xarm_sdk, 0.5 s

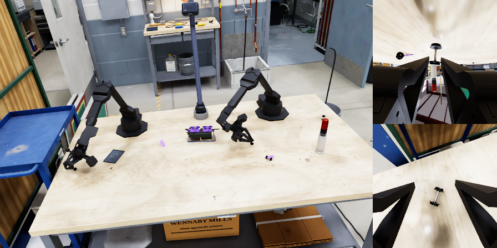R 428 -772 38, -19 -60 -78, -95 30 0, 66. L 399 239 49, 23 79 -57, -94 32 7, 19. Camera 1719 -132 1003, -85 1 -52, 7 99 -9
right.set_servo_cartesian([427.7, -771.5, 38.2, 179.9, -39.1, -107.6])
right.set_gripper_position(850)
left.set_servo_cartesian([399.1, 238.8, 49.2, 173.0, 55.0, -114.7])
left.set_gripper_position(240)

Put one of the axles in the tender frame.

right.set_servo_cartesian([427.7, -771.5, 38.3, 180.1, -39.2, -107.7])
left.set_servo_cartesian([399.7, 238.1, 54.0, 139.8, 31.4, -159.6])
left.set_gripper_position(222)
